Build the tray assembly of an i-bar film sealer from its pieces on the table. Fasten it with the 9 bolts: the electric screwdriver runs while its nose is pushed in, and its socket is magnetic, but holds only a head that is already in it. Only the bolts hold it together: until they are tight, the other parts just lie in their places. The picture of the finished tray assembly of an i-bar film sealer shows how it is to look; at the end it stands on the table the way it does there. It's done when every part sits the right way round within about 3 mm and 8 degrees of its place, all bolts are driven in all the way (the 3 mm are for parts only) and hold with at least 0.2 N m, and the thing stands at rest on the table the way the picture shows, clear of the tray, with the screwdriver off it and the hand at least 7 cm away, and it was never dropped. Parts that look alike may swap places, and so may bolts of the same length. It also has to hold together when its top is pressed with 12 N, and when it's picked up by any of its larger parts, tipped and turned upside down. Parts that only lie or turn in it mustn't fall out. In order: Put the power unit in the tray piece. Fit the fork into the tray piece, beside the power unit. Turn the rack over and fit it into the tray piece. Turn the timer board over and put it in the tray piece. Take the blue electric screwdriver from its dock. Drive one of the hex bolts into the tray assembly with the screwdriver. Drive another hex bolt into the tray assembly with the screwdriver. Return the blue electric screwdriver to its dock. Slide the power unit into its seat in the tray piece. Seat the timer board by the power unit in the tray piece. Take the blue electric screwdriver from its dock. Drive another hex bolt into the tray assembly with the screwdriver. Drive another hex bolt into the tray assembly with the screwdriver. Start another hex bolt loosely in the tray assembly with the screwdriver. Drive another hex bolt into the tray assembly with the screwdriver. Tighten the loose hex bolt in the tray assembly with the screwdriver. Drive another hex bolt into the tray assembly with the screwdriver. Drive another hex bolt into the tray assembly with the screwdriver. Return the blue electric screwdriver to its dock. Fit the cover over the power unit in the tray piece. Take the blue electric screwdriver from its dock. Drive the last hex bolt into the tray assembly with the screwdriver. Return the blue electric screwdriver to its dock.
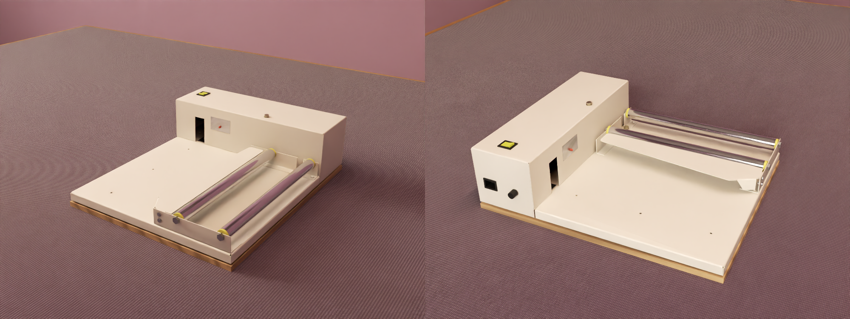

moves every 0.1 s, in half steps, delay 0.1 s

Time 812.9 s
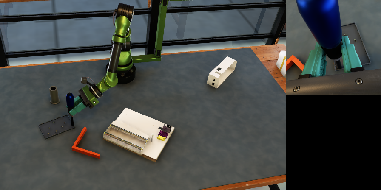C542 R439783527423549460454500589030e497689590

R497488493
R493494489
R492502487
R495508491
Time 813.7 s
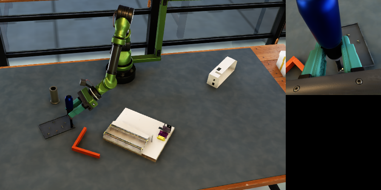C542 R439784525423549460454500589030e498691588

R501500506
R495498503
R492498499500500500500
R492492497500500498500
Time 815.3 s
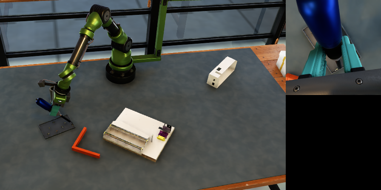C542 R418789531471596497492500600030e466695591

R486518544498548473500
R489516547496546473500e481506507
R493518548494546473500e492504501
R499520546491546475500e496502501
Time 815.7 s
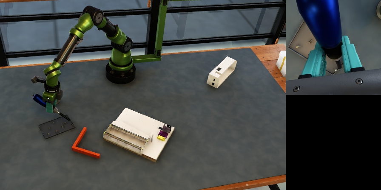C542 R415793541493600502528500596030e461697592

R504522545489546476500e495498505
R505518537489540480500e497498508
R504512527492530487500e499498504
R504506517495516493500
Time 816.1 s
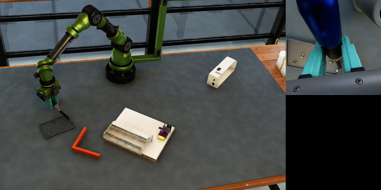C542 R416798550509599493557500582030e460696593

R503502507498506498500
hold
hold
hold
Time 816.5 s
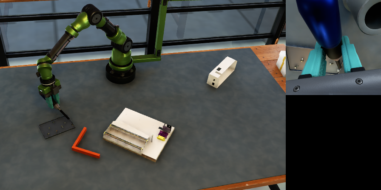C542 R416799551511599491561500579030e460696594

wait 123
R500498498
R505502493
R510506485
R513508480
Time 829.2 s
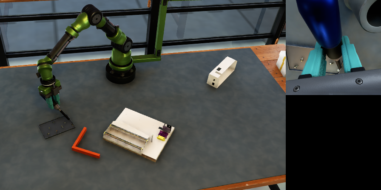C542 R417799549511599491561500579030e461696593

R515508480
R514506484
R512504490
R507502493
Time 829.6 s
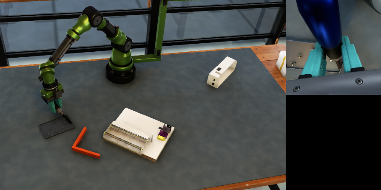C542 R420801546510599491561501579030e461697591

R505502495
R505502495
R505502497
R505502495
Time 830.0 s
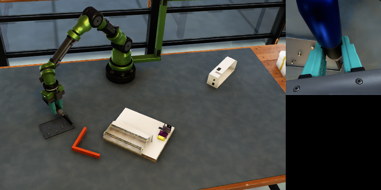C542 R421801544511599490562501579030e461697590

R505502495502498500500
R505502495
R505502495
R507502495
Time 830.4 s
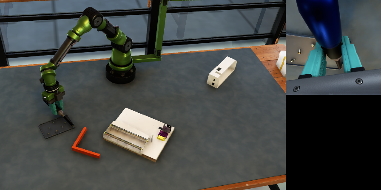C542 R422801543511599490561501579030e462698590

R507502495
R507502493
R505504493
R507504493
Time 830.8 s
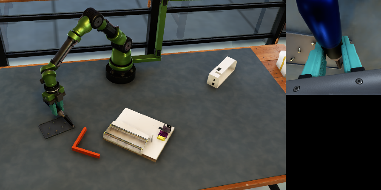C542 R422801542511599491561500579030e462698589

R507502495
hold
R507502495
R507502495
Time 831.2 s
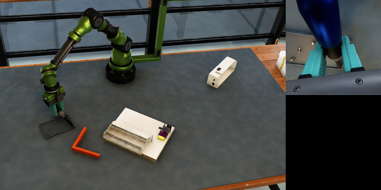C542 R422801542511599491561500579030e462698589

hold
hold
R502500500
R499498504
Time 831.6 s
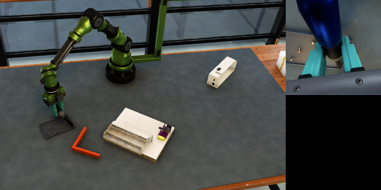C542 R422801542511599491561500579030e462698589

R495496507
R490492515
R485490520
R482488524
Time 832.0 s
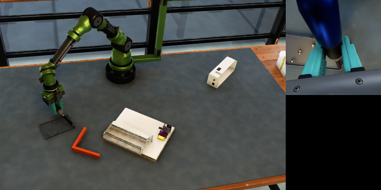C542 R420800544511599491561500579030e461697590

R482488526
R487488522
R492492515
hold
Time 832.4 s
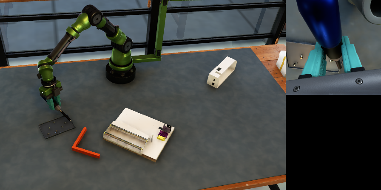C542 R417798549511599491561500579030e461696593

hold
hold
hold
hold
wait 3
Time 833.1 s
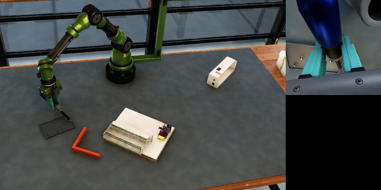C542 R417798549511599491561500579030e461696593

hold
hold
hold
hold
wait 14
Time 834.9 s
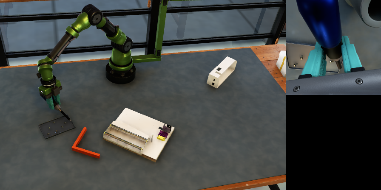C542 R417798549511599491561500579030e461696593

hold
hold
hold
hold
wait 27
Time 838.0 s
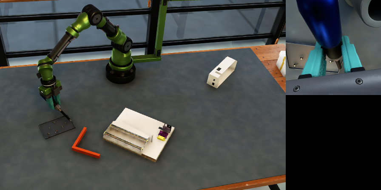C542 R417798549511599491561500579030e461696593

hold
hold
hold
hold
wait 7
